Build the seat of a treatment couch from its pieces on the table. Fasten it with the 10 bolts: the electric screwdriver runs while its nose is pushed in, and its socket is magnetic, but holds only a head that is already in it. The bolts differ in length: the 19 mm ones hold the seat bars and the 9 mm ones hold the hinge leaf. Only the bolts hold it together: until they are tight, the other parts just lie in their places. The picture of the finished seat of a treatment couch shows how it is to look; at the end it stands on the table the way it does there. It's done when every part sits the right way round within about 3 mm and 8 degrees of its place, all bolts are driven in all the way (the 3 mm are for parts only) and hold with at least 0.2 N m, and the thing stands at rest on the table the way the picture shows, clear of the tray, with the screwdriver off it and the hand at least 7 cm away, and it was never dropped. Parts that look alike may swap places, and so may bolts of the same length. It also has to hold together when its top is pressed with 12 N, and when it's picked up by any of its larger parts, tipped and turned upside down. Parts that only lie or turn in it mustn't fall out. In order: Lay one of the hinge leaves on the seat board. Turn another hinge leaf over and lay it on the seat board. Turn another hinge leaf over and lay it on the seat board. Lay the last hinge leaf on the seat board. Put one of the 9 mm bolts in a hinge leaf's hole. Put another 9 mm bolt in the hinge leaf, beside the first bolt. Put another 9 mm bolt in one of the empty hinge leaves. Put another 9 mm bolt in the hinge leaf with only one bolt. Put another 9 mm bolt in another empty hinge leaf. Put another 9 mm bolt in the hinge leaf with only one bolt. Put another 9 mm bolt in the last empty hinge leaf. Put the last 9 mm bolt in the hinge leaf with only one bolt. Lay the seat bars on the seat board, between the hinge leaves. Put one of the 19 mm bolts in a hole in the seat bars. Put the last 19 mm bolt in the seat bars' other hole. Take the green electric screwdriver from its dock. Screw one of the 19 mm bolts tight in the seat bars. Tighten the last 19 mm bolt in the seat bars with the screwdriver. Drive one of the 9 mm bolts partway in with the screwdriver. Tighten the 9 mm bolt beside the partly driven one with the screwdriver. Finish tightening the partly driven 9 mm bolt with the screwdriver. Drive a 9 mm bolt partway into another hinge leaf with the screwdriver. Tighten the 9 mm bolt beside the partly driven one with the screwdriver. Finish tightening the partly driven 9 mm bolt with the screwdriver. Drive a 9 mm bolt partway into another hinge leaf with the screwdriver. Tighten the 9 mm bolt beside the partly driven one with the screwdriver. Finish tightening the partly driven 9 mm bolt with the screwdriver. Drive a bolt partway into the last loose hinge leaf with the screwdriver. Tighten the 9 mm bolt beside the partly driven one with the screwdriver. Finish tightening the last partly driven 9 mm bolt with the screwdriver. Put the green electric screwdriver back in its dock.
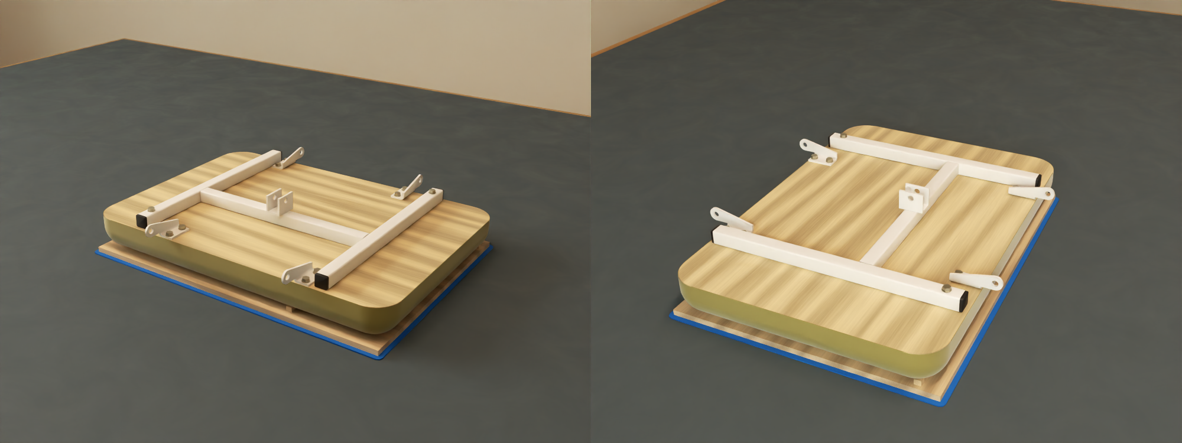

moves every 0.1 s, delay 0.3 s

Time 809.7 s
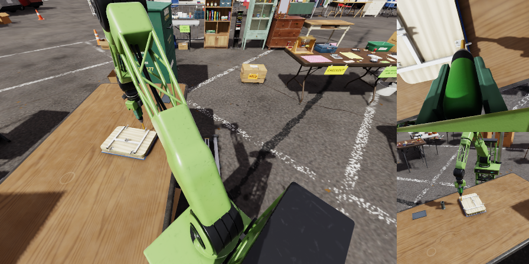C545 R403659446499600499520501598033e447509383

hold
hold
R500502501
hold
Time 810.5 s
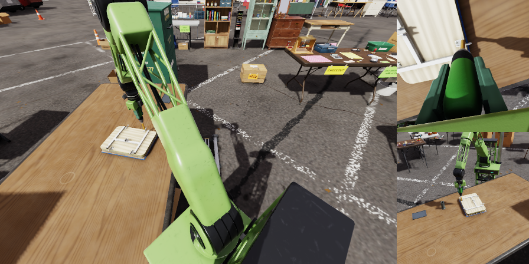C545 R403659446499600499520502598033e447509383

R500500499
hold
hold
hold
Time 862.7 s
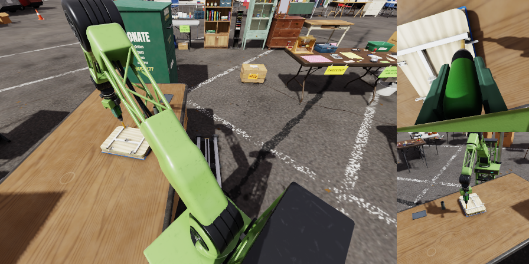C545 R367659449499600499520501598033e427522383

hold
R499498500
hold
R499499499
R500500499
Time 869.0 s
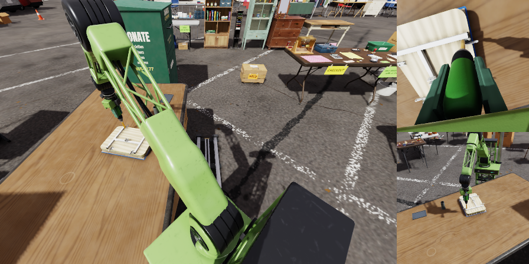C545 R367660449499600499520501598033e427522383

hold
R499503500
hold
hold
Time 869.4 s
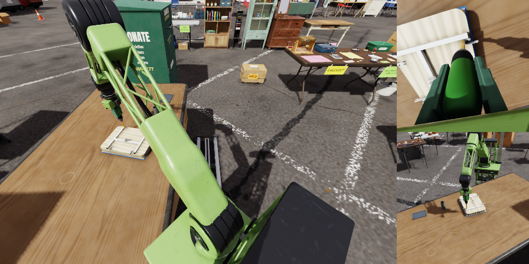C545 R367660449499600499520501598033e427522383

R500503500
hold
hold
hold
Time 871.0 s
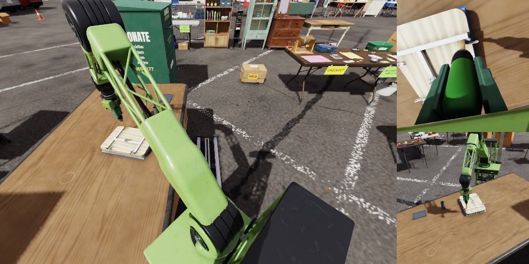C545 R367660449499600499520501598033e427522383

R500500500
R500499500
hold
hold
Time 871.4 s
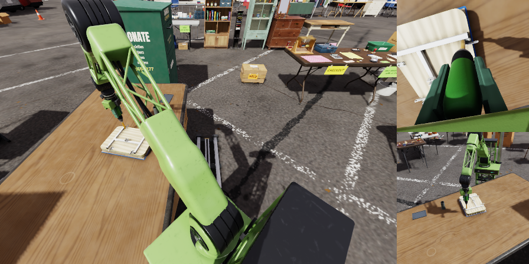C545 R367660449499600499520501598033e427522383

hold
hold
hold
hold
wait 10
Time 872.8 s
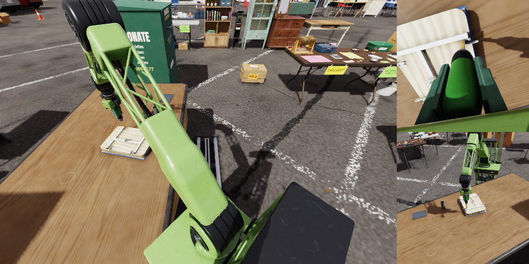C545 R367660449499600499520501598033e427522383

hold
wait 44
R500499500
R500498500
R500496500
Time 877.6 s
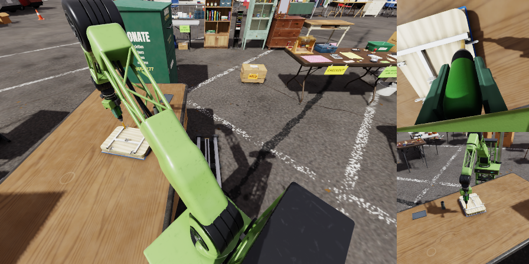C545 R367660449499600499520501598033e427522383

R500493501
R500492504
R501495507
R501499509
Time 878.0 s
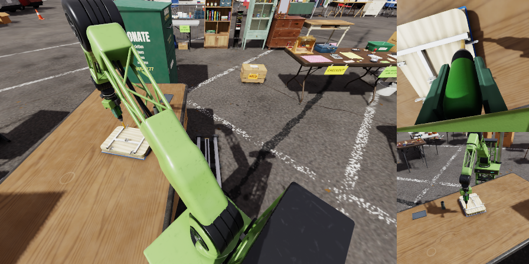C545 R367659449499600499520501598033e427522382

R501501509
R501501506
R500502503
R500501500
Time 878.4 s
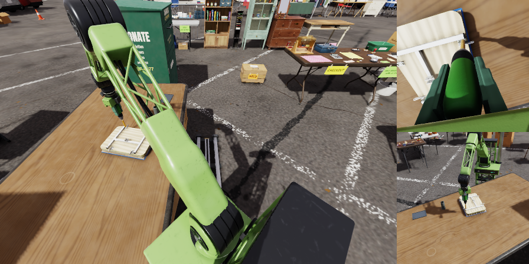C545 R368658452499600499520501598033e428523384

R500501500
R500501500
R500502500
hold
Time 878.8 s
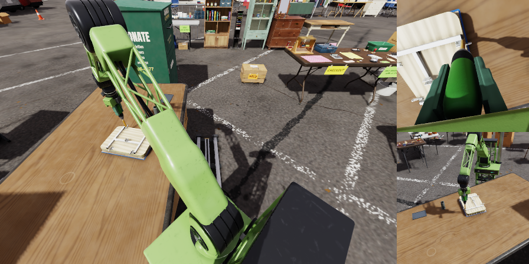C545 R368659453499600499520501598033e428523385

hold
R501502500
hold
hold
R501502500
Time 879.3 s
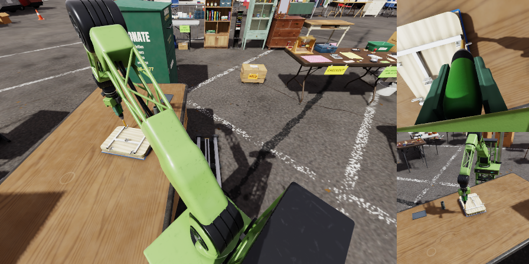C545 R368659453499600499520501598033e428523385

hold
hold
hold
hold
hold
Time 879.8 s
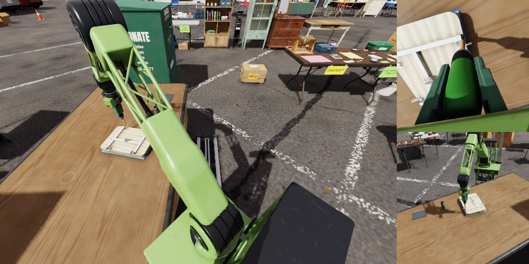C545 R368659453498600499520501598033e428523385

hold
hold
hold
hold
hold
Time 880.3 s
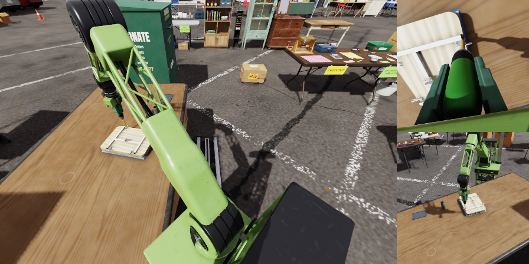C545 R368659453498600499520501598033e428523385

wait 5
R501501500
R500500500
R500499500
R499498500
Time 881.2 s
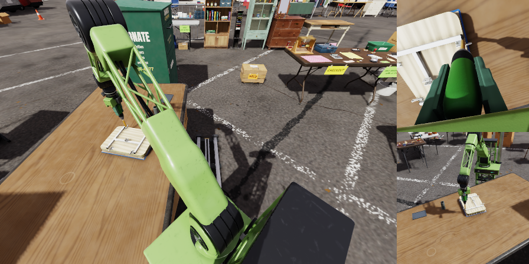C545 R368659453498600499520501598033e428523385

hold
R499499501
R499500501
R499501500
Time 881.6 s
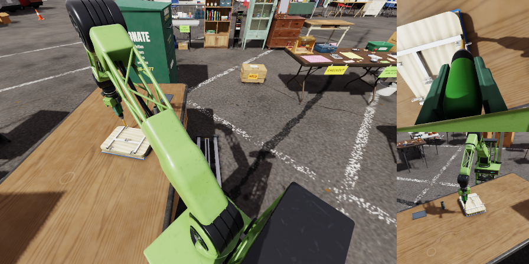C545 R368658453499600499520501598033e428523385

hold
R499502500
R499502500
R500502500
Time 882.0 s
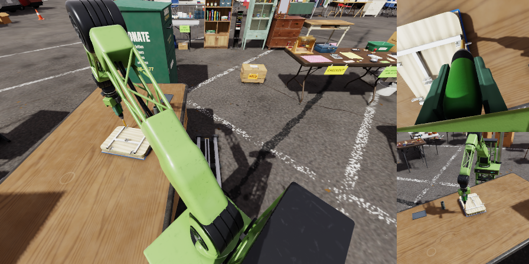C545 R368659453499600499520501598033e427523385

hold
R500502500
R500502500
R501502500
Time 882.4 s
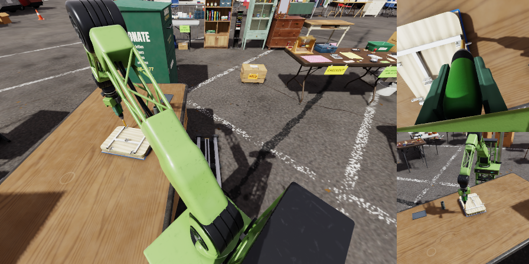C545 R368659453499600499520501598033e427523385

R501502499
R501502499
R501502499
R502502500
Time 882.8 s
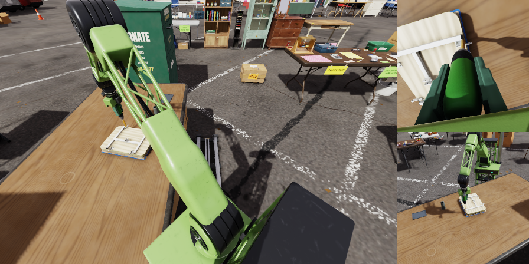C545 R368659453499600499520501598033e428523385

hold
R501502500
hold
hold
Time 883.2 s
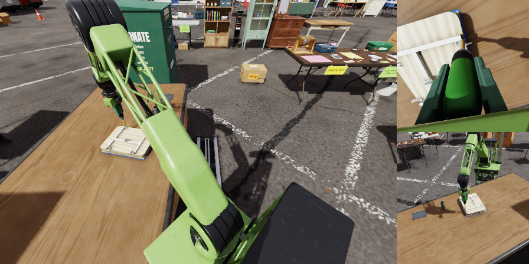C545 R368659453498600500520501598033e428523385

hold
hold
hold
hold
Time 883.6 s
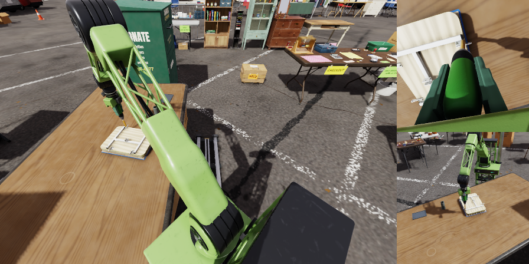C545 R368659453498600499520501598033e428523385

hold
hold
hold
hold
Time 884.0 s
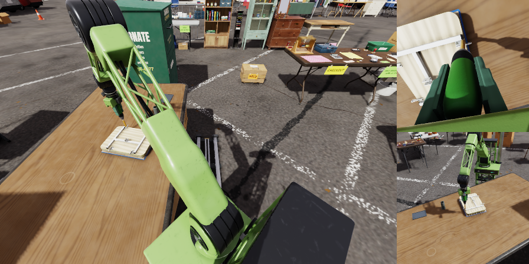C545 R368659453498600499520501598033e428523385

hold
hold
hold
R501501500
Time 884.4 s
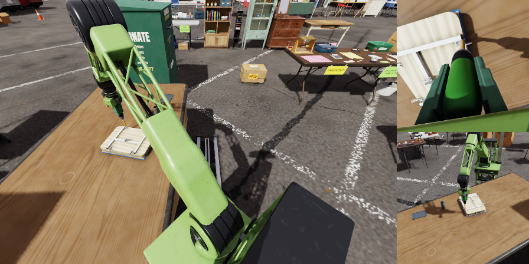C545 R368659453498600499520501598033e428523385

R500500500
R500499500
R500498500
R499498501
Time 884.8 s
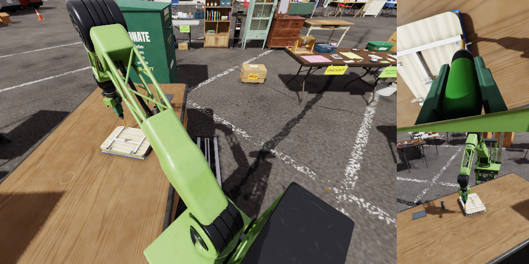C545 R368659453498600499520501598033e428523385

hold
R499500500
R499500500
R499501500
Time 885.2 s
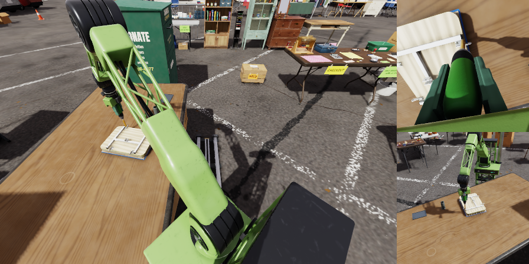C545 R368658453499600499520501598033e428523385

R499501500
R500502500
hold
hold
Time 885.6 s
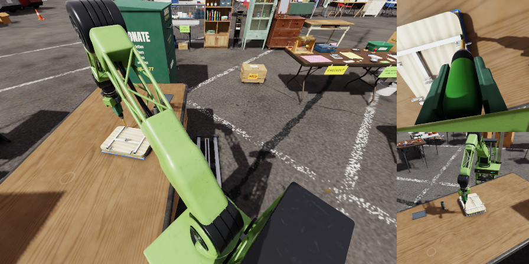C545 R368659453500600499520501598033e427524385

hold
R500502500
hold
R501502500
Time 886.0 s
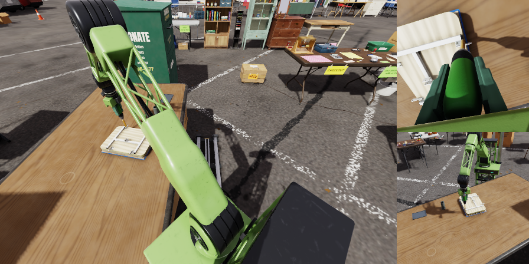C545 R368659453499600499520501598033e427524385

R501502499
R502502499
hold
hold
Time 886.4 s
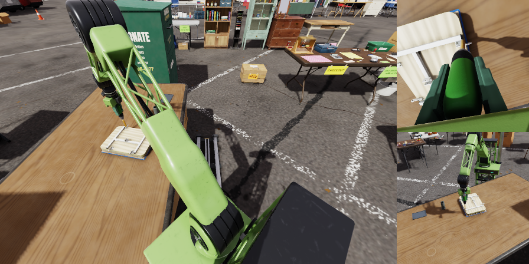C545 R368659453499600499520501598033e428523385

hold
hold
hold
hold
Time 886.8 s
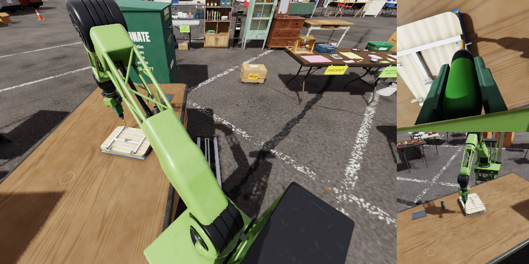C545 R368659453498600500520501598033e428523385

hold
hold
hold
hold
hold
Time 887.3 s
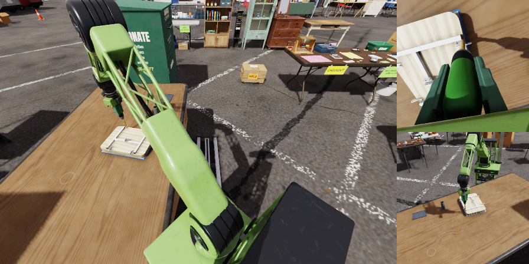C545 R368659453498600500520501598033e428523385

hold
hold
hold
hold
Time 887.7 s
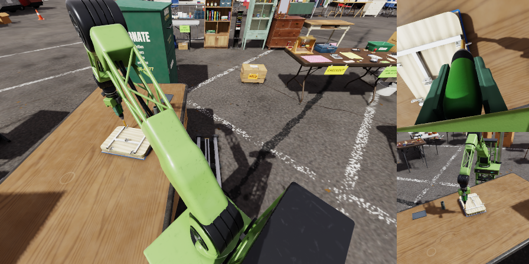C545 R368659453498600500520501598033e428523385

hold
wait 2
R500501499
R500500500
R500499500
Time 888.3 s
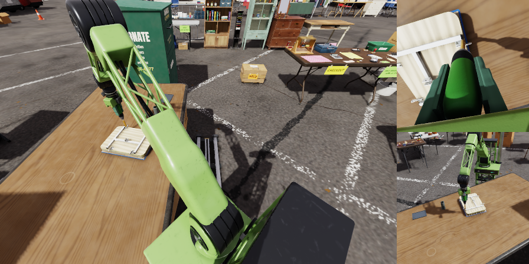C545 R368659453498600500520501598033e428523385

hold
R500498500
hold
R499499501
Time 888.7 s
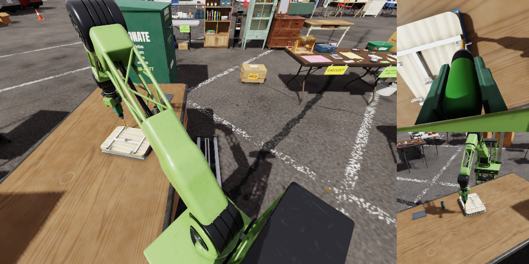C545 R368659453499600499520501598033e428523384

R499501501
hold
R500502500
hold
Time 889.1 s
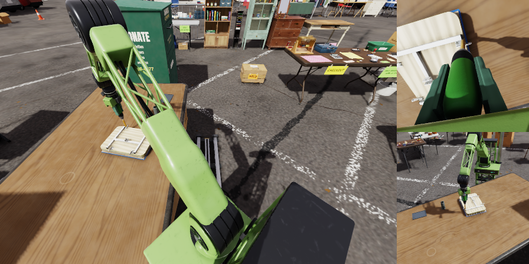C545 R368659453499600499520501598033e428523385

R500502500
R500502500
hold
R501502500
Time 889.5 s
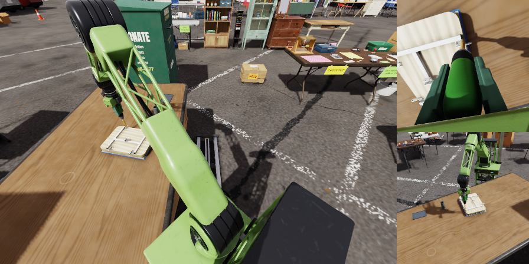C545 R368659453499600499520501598033e428523385

R501502499
R501502499
R501502499
hold
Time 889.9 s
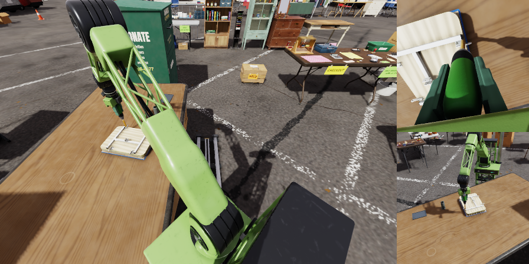C545 R368659453498600499520501598033e428523385

hold
hold
hold
hold
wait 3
